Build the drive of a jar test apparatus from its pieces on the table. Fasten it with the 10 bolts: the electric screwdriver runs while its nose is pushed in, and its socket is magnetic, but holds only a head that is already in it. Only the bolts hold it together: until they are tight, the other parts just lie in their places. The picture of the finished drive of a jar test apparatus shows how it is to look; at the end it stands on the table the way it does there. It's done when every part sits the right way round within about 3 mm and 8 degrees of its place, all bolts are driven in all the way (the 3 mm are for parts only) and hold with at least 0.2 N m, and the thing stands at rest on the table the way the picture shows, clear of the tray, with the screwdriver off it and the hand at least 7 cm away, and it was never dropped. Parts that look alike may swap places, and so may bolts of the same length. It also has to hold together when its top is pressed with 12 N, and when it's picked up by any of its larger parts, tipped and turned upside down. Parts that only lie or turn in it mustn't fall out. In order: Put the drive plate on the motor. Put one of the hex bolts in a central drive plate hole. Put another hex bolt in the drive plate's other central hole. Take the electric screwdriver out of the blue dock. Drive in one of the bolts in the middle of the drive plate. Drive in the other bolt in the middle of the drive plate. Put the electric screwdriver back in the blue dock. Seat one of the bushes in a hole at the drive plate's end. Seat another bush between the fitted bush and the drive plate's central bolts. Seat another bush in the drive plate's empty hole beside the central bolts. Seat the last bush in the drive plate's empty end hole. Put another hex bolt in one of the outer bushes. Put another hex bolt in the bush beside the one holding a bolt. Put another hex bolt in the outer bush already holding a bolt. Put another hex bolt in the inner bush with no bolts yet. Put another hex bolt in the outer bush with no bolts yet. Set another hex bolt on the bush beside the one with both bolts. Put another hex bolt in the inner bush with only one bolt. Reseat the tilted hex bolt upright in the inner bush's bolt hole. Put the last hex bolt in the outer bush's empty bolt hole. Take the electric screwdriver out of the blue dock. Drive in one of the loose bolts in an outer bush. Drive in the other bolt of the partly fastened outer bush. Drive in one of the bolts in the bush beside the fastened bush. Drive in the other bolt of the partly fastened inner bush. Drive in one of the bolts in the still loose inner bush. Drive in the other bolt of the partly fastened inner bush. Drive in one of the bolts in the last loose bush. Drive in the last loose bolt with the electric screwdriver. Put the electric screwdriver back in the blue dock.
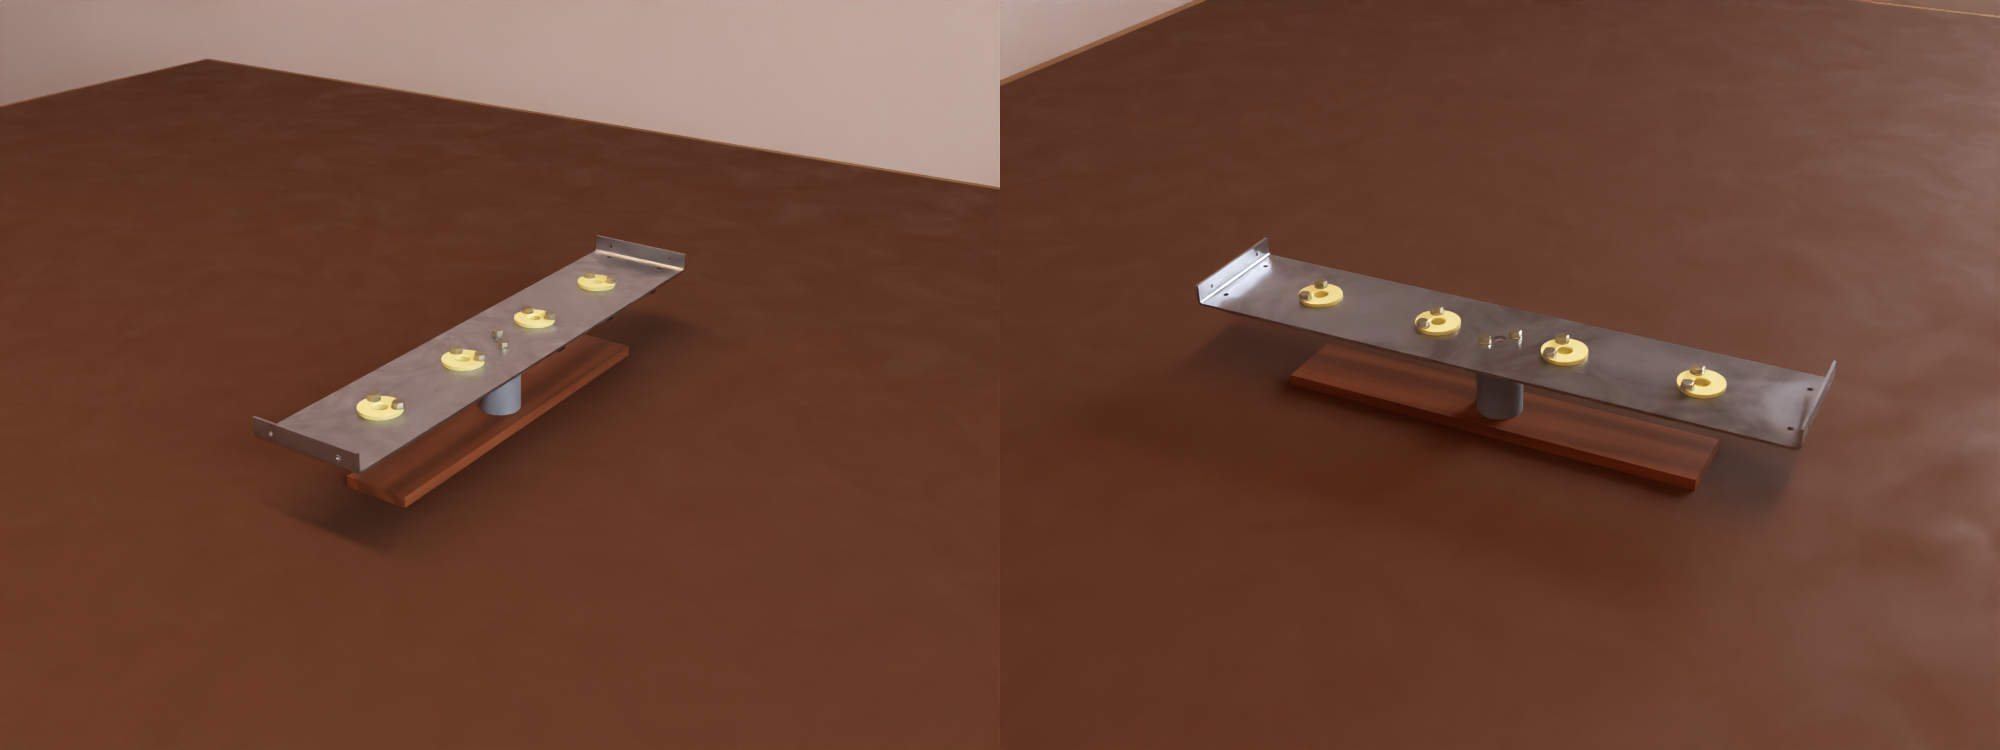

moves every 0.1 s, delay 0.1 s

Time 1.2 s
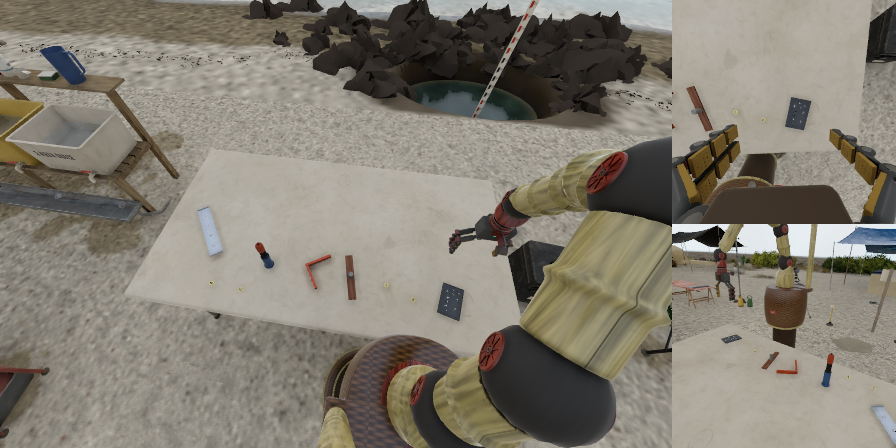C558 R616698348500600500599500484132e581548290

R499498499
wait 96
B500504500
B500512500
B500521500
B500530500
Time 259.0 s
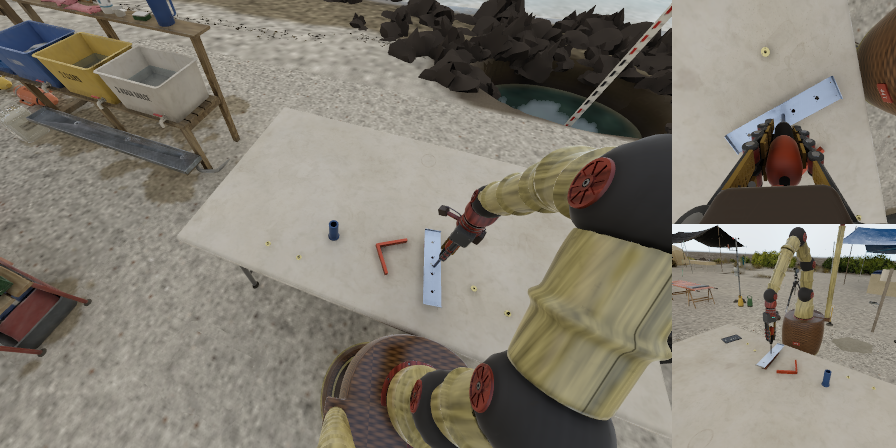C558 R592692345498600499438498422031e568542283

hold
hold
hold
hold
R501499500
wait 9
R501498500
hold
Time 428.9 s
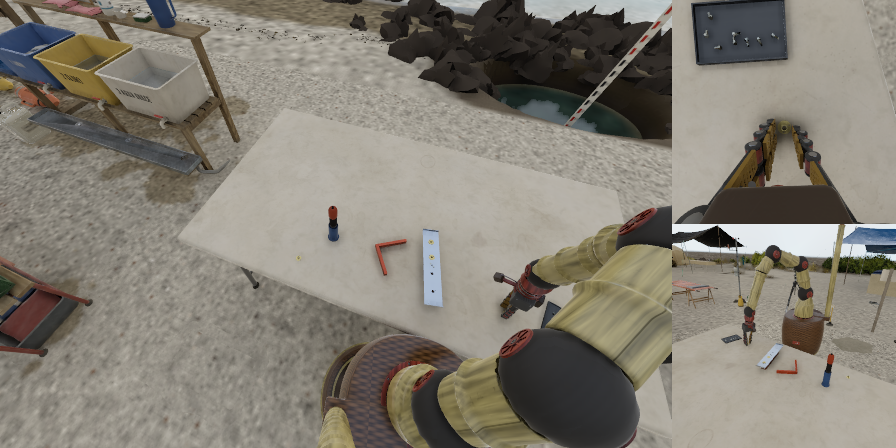C558 R652731308515598489440501420026e605568285

hold
R499501498499500500482
hold
hold
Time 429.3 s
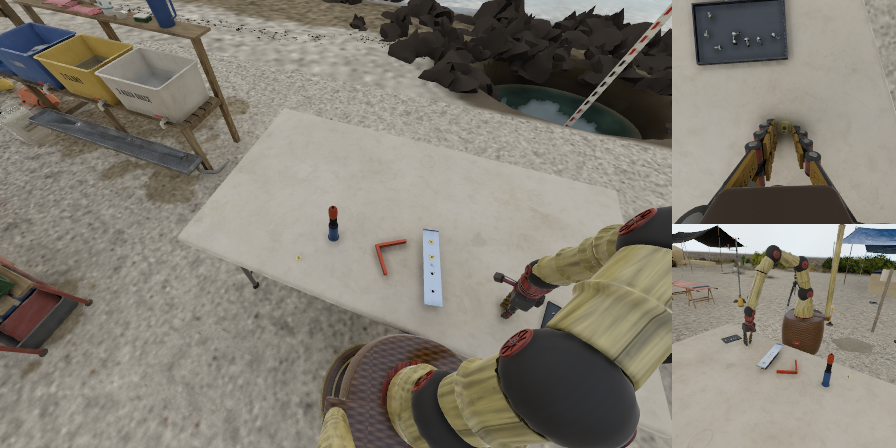C558 R652731308516598489440501420026e605568286

hold
hold
hold
hold
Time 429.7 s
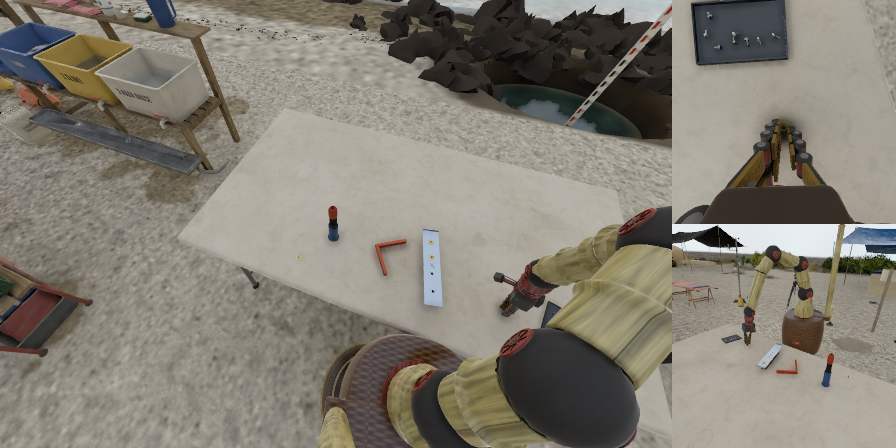C558 R652732308515598489440501420010e605569286

hold
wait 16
R497495499501499502500
R496488501503499504500
R495483504505498508500
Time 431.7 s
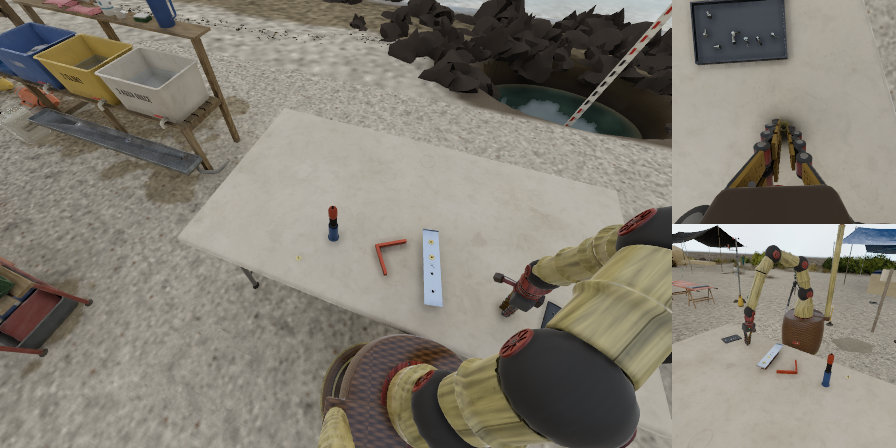C558 R651731307514598490440500420009e605568285

R493483506508497512500
R491486510510497514500
R490488513511497514500
R487491515512497514500
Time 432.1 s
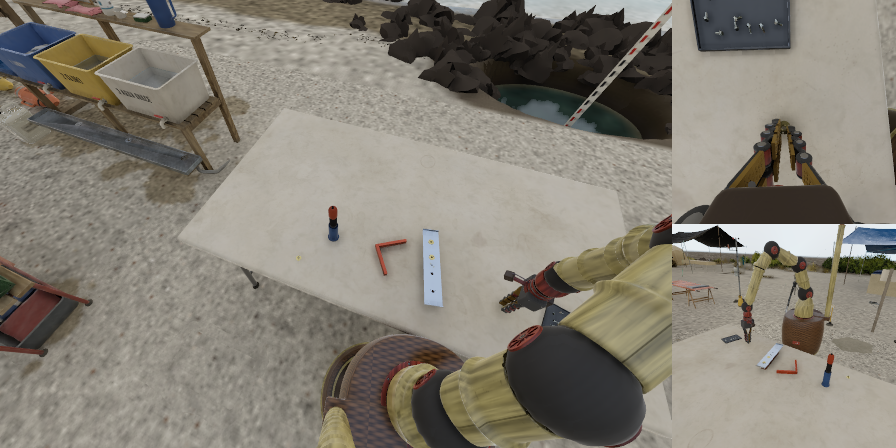C558 R649725310500600500443500418009e609562282

R485492517513497514500
R483494517514497514500
R483495519515497513500
R482497519515498512500
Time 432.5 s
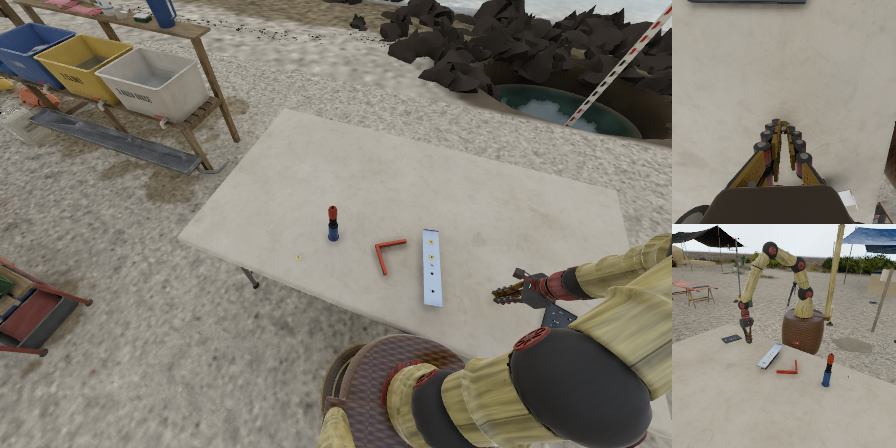C558 R643722318480597516447503415009e613563279

R481497520515498512500
R480497520515498512500e516516501
R480497520515498511500
R481498520516498510500
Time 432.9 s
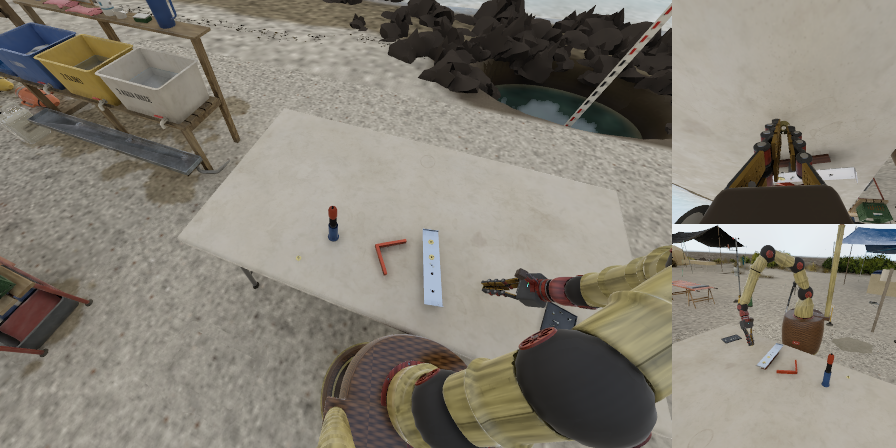C558 R635722326463586534448511415009e617569278

R480501520517498510500
R481501520517499510500
R482503519517499510500
R482504518517500509500
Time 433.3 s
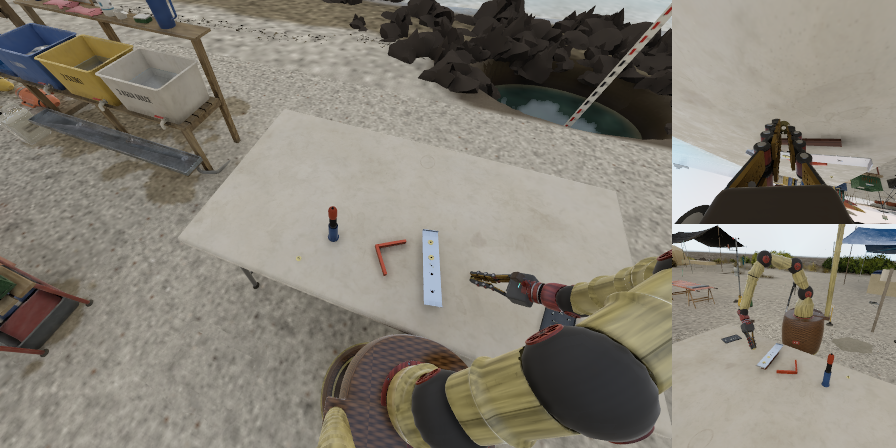C558 R627723335450570550448523417009e623578279

R482505517517500508500
R483505515517500508500
R484506513518501508500
R487508510517501507500
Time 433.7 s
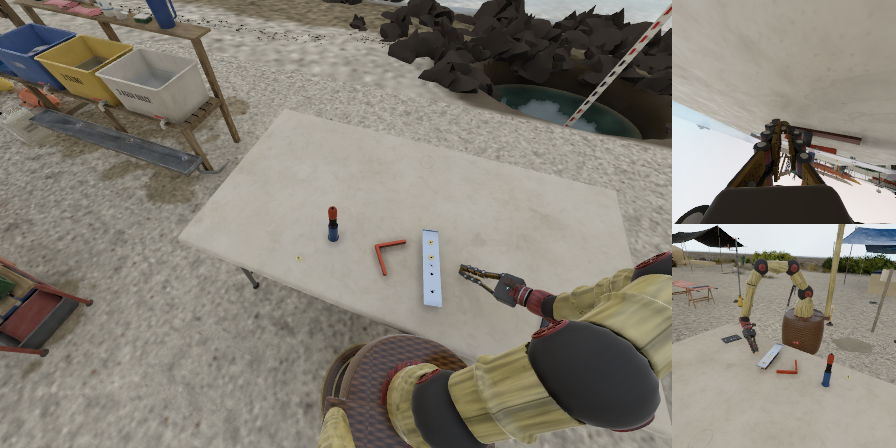C558 R620725342442550564446535423009e629592281

R490510508517501506500
R493510505514501505500
R494508503510502504500
R496503502506501503500
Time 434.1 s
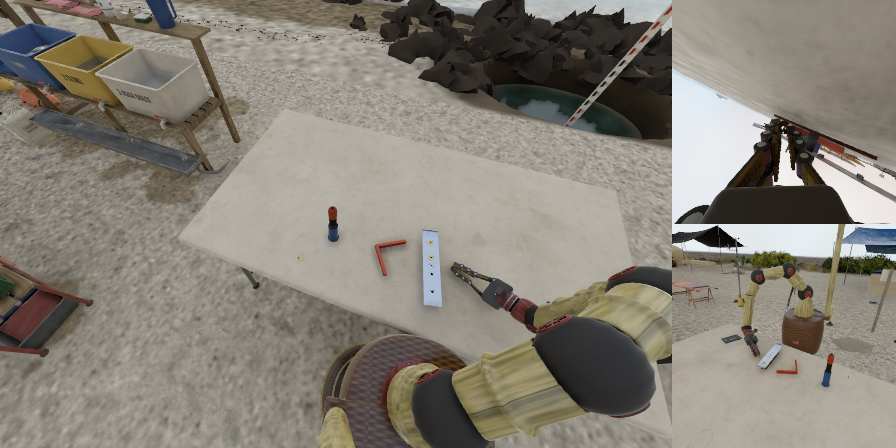C558 R616730346438529573441546433009e634609282

R497501500503501501500
hold
hold
hold
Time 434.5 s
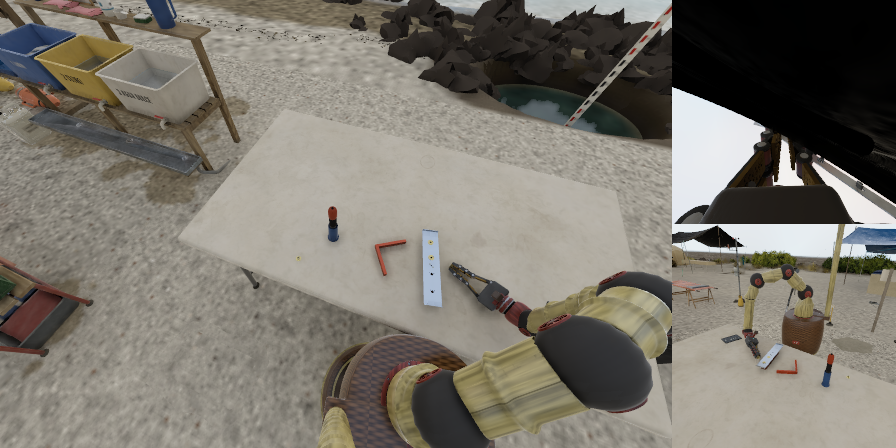C558 R615731346439523576439548437009e635614282

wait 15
R499499500
R500502500
hold
R500500499500500500505
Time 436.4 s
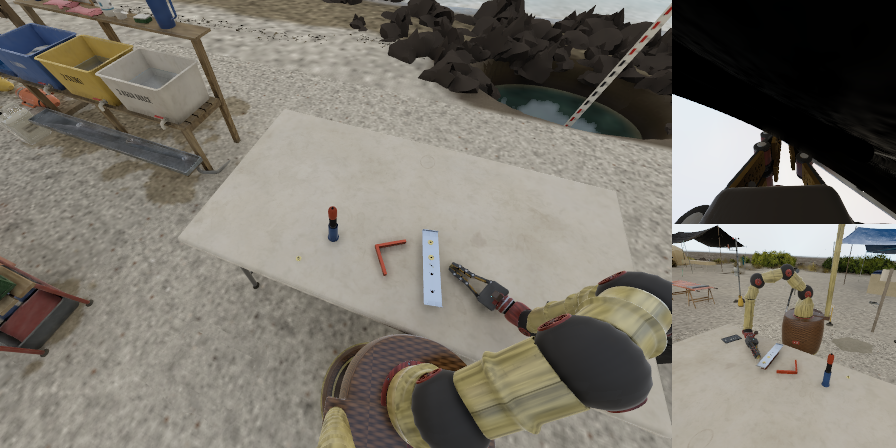C558 R615732347439523576439548437009e635614282

hold
R499499498
hold
hold
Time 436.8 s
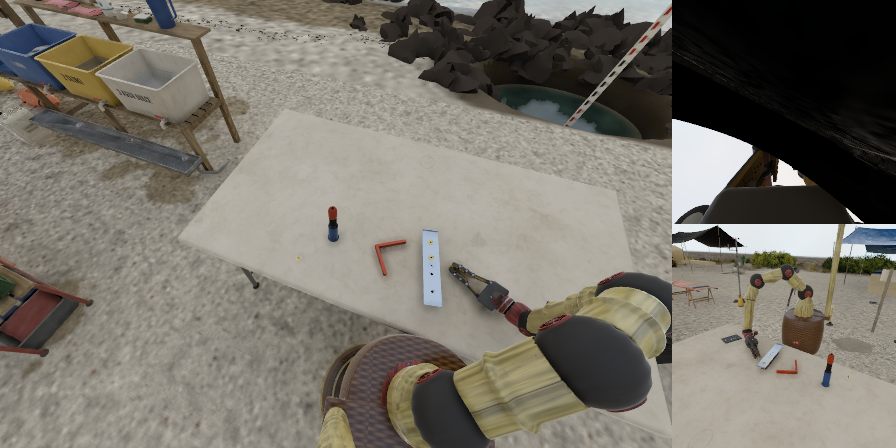C558 R616732347439523576439548437015e635615282

R499498499
R500497498
R501497497
R502496495
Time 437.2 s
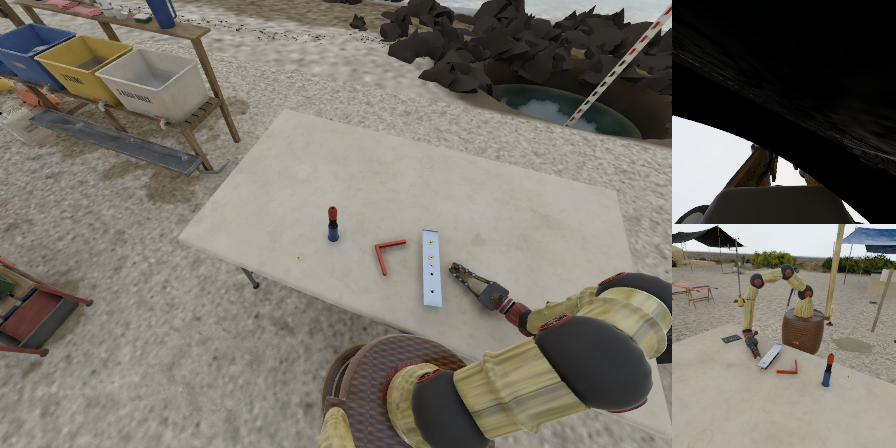C558 R616732346439523576439548437014e635614282

R505496492
R509495488500500500521
R511492485
R512487484
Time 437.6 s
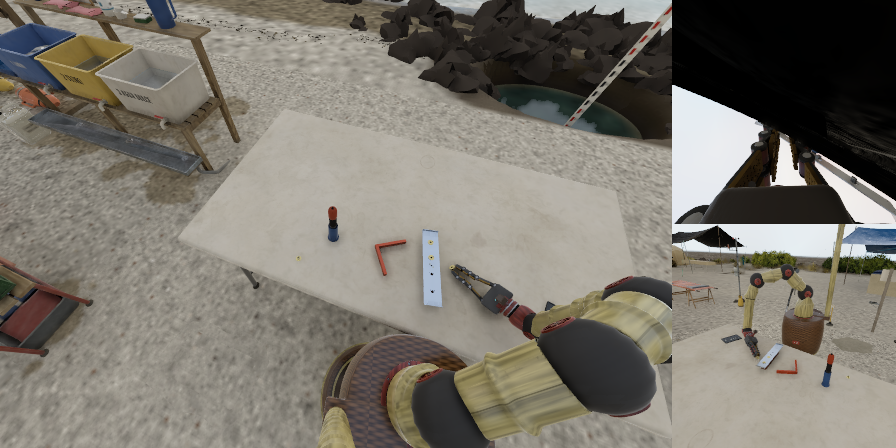C558 R618731343439523576439548437014e637614279

R508487487
R505490492
R501494497
hold
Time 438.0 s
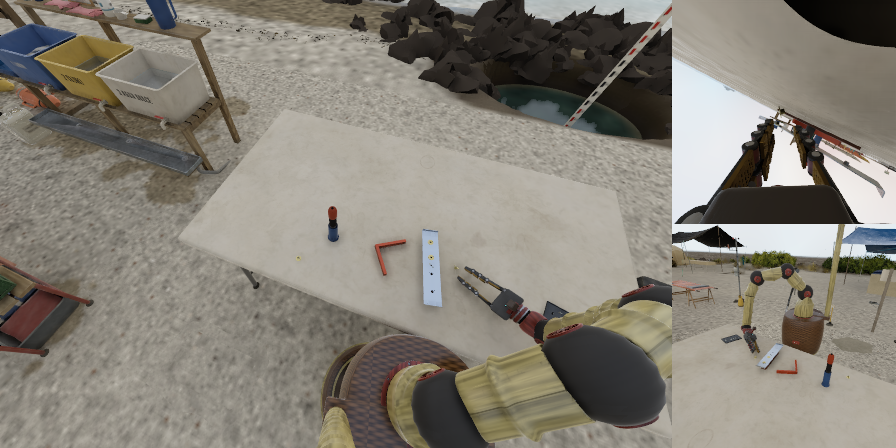C558 R622727338439523576439548437036e638610275

hold
hold
hold
hold
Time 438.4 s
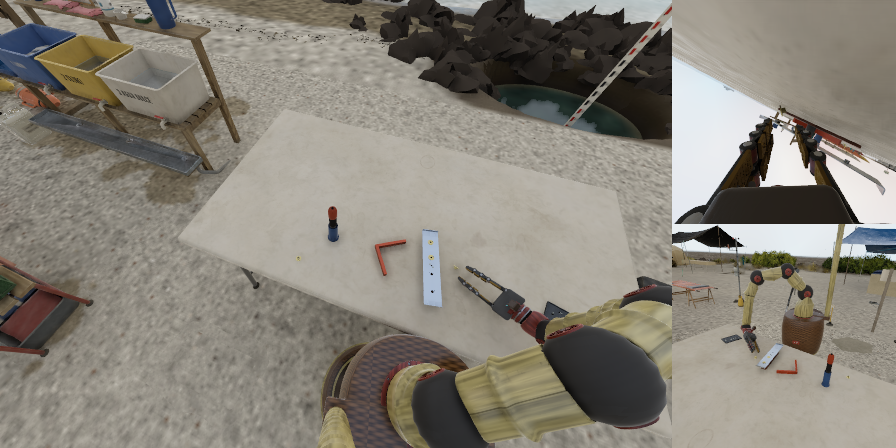C558 R622726338439523576439548437035e638610274

hold
hold
hold
hold
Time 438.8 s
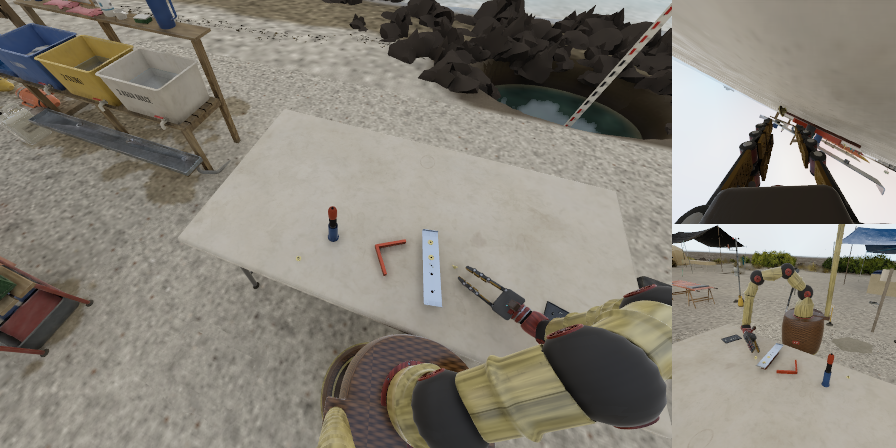C558 R622726338439523576439548437035e638610274

hold
hold
hold
hold
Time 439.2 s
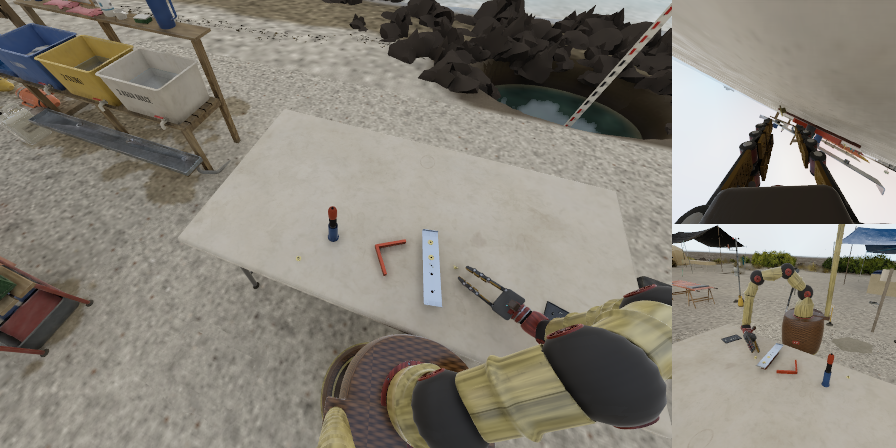C558 R622726338439523576439548437035e638610274

hold
hold
hold
hold
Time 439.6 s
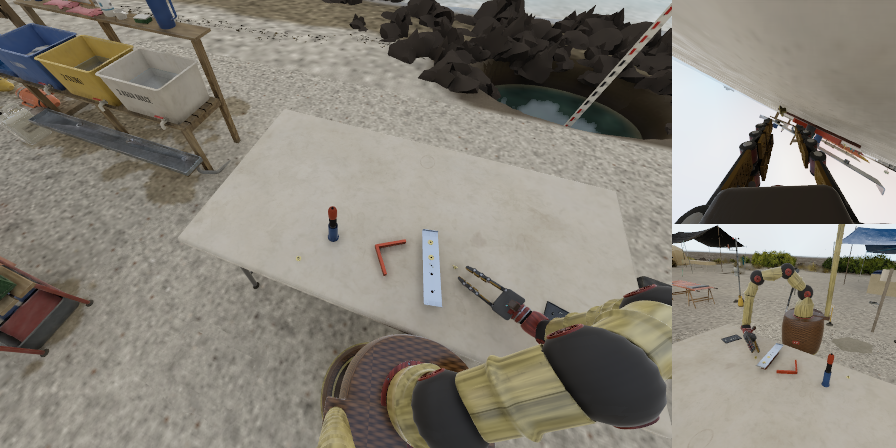C558 R622726338439523576439548437035e638610274

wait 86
R499494499500500499508
R499487500499500498500
R498485502496499495500
R497488504493498490500
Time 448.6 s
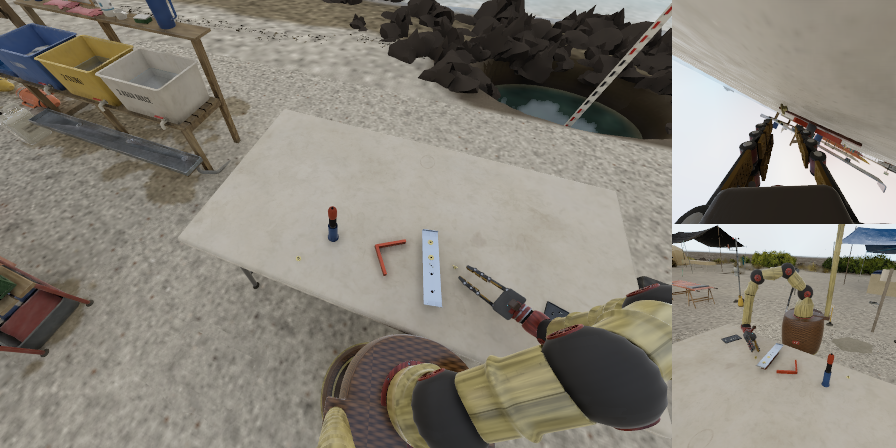C558 R622724338439524576440548436035e637607274

R496491505490498487500
R496493505489498486500
R497494505489498485500
R497495505489497485500
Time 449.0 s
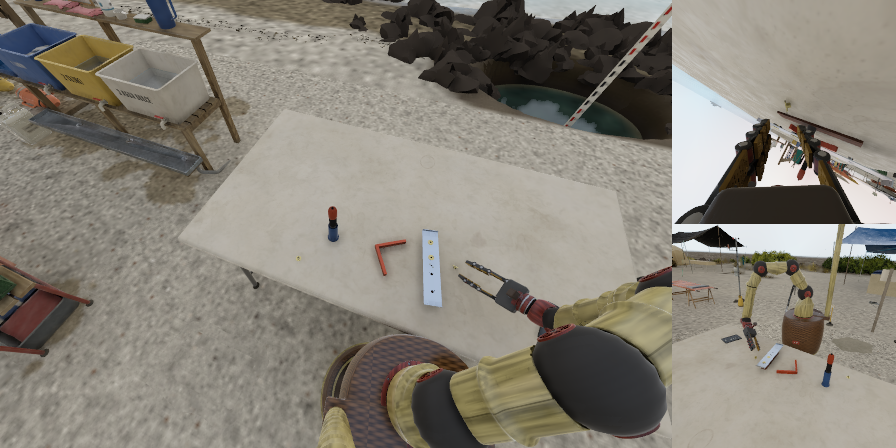C558 R621721340444544570449549429044e629592277

R497495505489497486500
R497495505489497486500
R497494505489496486500
R497494504488496487500
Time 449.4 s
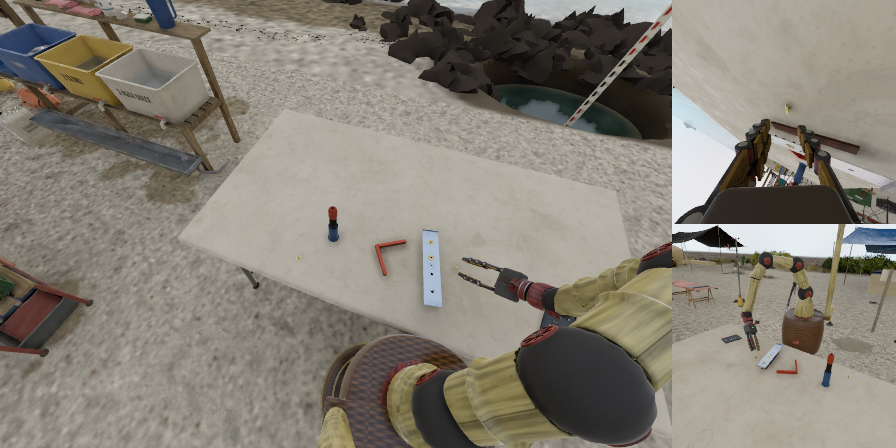C558 R620720343453565559462546420044e618578280

R497494504488496487500
R497494505488496487500
R498493505488496487500
R498494504488495487500
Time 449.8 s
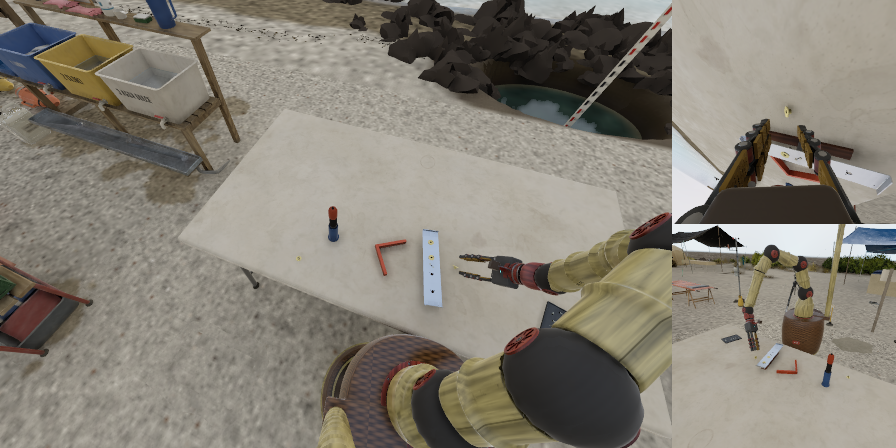C558 R619718345464582544476537411043e607567284

R498494505488495487500
R496495505488495488500
R496495505487495488500
R497495504487495488500
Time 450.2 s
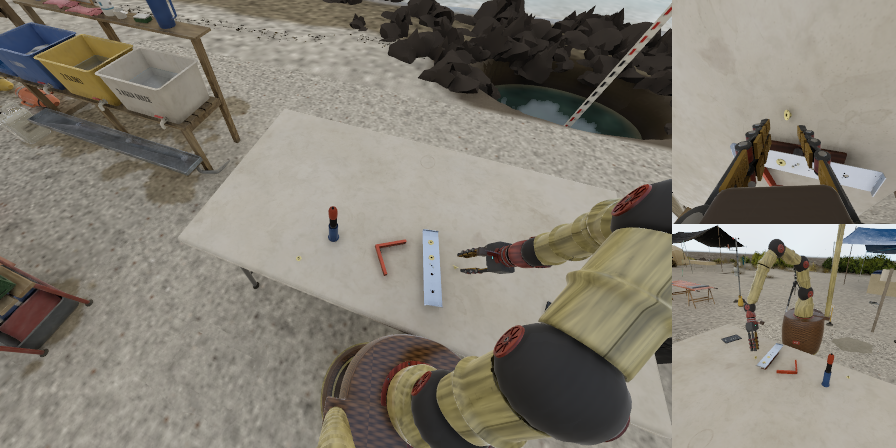C558 R619717347478594527488525404043e598560290

R497494505487495488500
R497495504488495489500
R497497503490496491500
R498501501492498494500
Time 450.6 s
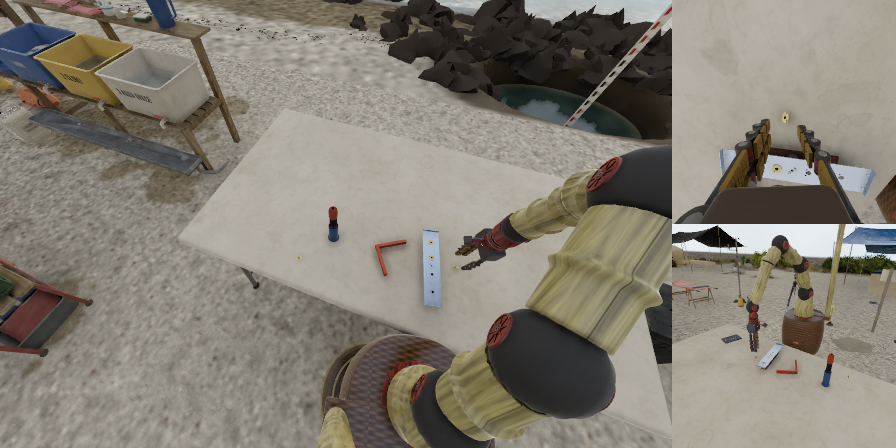C558 R618715349494599508498508400043e591556297

R498502500495499497500
hold
hold
R499499499
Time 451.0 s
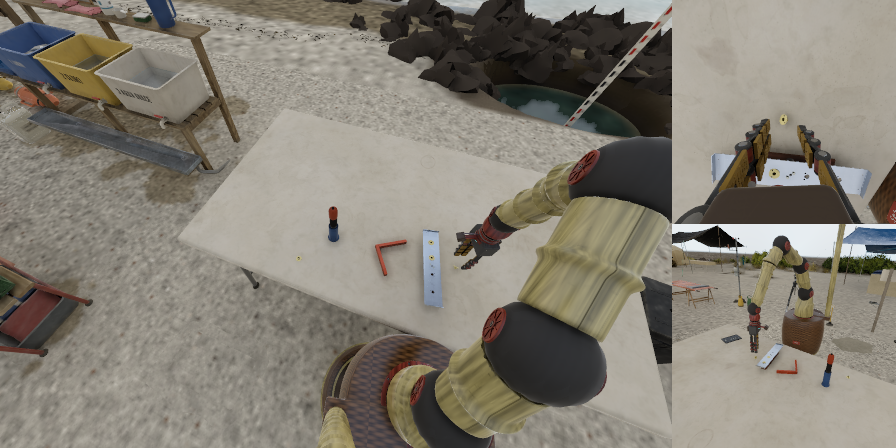C558 R617716349500600500500500400043e588557301

hold
hold
hold
hold
hold
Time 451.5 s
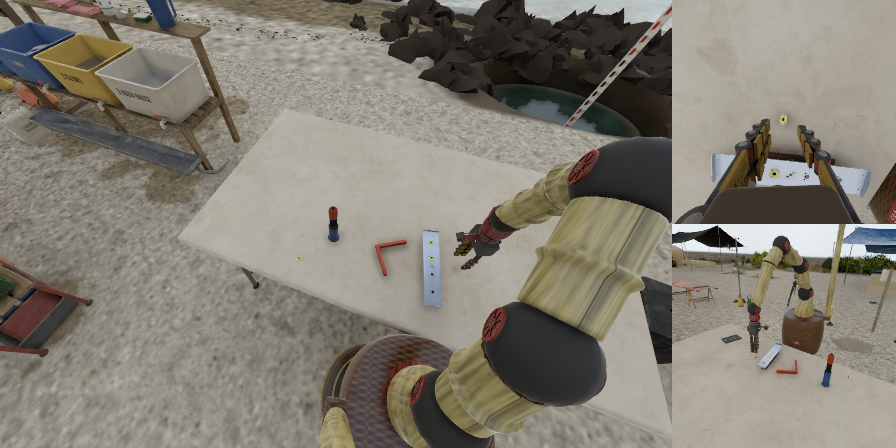C558 R617716349499600500500500400043e588557301

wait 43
R500498499500499499492
R501497499500497499500
R501496500500493500500
R502499501500488500500
R504502502500484500500
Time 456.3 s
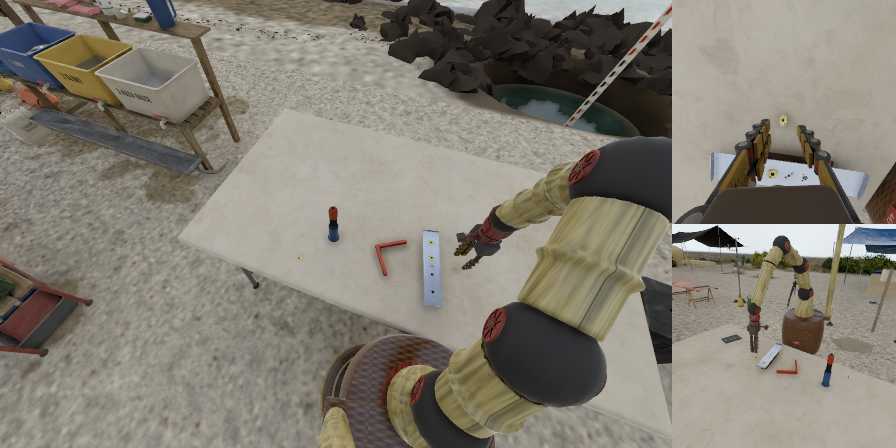C558 R618716350500600500505500400043e588557301

R504505501500482500500
R504505501500482500500
R504505501500482500500
R505505502500482500500
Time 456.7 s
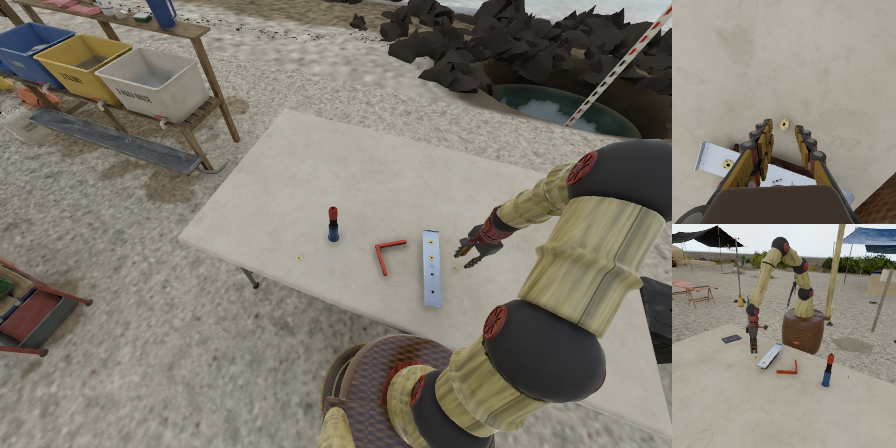C558 R619718350500600500530500405036e590559302

R505506501500482500500
R505505500500482500500
R504505501501482500500
R504505501501482499500
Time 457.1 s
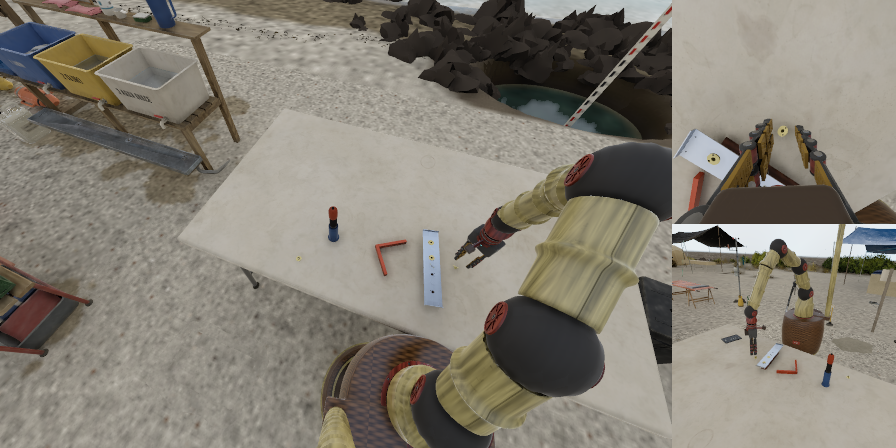C558 R622721351499600499555500416035e592562304

R504505501500482499500
R504505501500482500500
R504505501500482500500
R504505501500483500500
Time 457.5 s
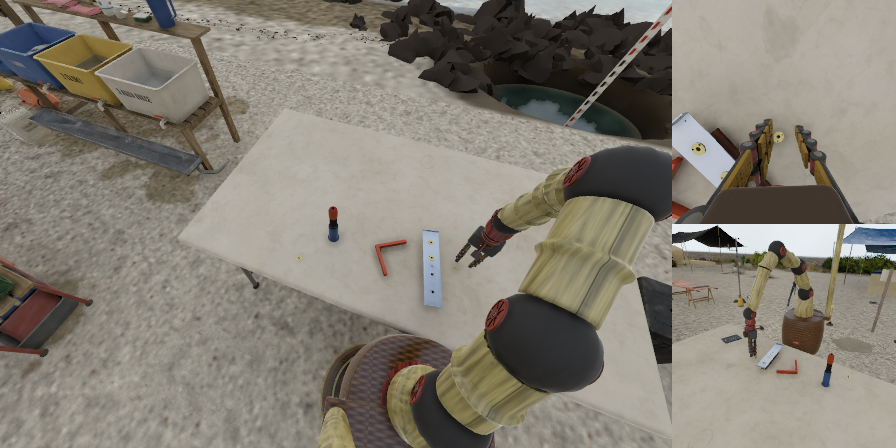C558 R624724352500600500575500434036e594564306

R503505502500486500500
R502505501500489500500
R500505500500493499500
R499506498
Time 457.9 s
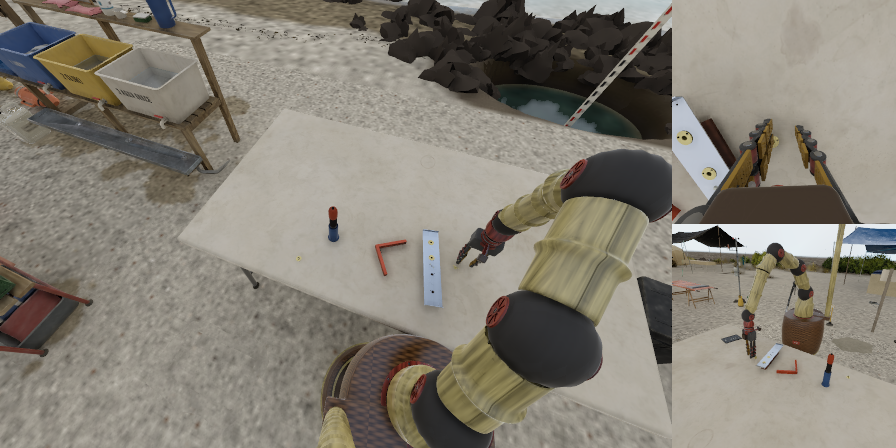C558 R625727352499600499587500452035e596567307

R498505497
R497501495
R497499494
R496498493
